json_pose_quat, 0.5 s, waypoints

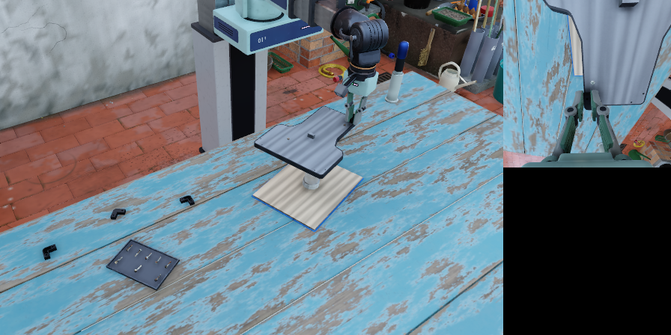R 671 -132 213, 0 -1 -100, -95 -30 0, 12. Base. Camera 1346 -913 878, -63 43 -65, 56 83 0
{"arm": {"position": [0.671, -0.132, 0.213], "rotation": [0.002, 0.807, -0.591, 0.003], "gripper": 0.012}, "base": [0.000, 0.000, 0.000]}

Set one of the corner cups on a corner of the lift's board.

{"arm": {"position": [0.671, -0.132, 0.209], "rotation": [0.001, 0.807, -0.591, 0.004], "gripper": 0.000}}
